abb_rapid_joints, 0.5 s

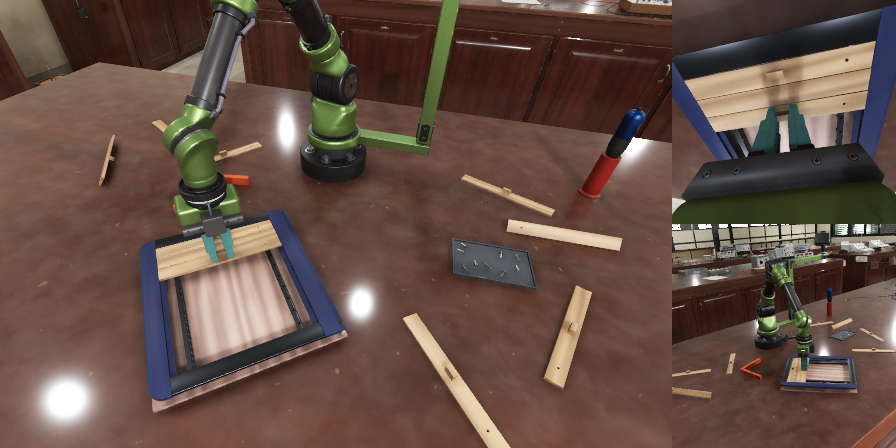R joints 16 31 5 106 -17 50 -63, 407 -87 41, -1 0 -100, -66 75 0, 17. Camera 785 231 508, -72 -20 -66, -29 96 2
MoveAbsJ [16.0,31.4,5.0,105.6,-17.3,50.4,-63.1], vmax, fine, tool0;
g_MoveTo 16.7;

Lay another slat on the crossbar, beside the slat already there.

MoveAbsJ [16.0,31.5,5.0,106.0,-17.2,49.6,-62.8], vmax, fine, tool0;
g_MoveTo 31.7;
